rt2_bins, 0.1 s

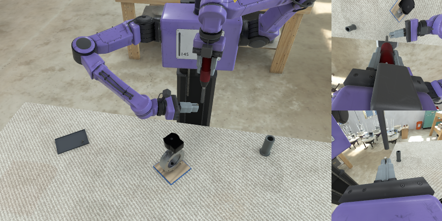R 389 0 261, -26 95 -19, 96 27 0, 3. L 389 29 451, 0 -1 -100, -17 -98 1, 35. Camera 1136 -5 1008, -69 -10 -72, -12 99 -3

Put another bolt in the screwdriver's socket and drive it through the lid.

0 127 131 128 128 128 128 254 128 128 128 128 128 128 255
